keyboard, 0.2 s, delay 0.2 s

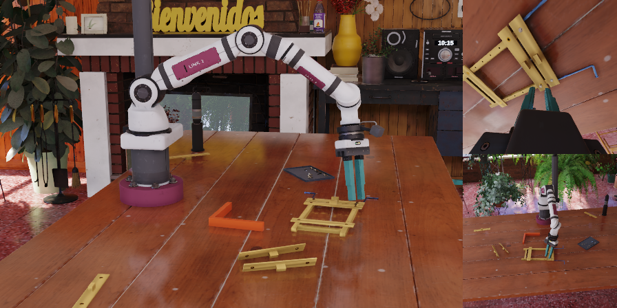R 303 472 1552, 7 97 -25, 83 9 56, 20. Camera 514, 0 23 97, 100 1 0

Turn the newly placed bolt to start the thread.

> a1 f5 s1 i3 q2 j1
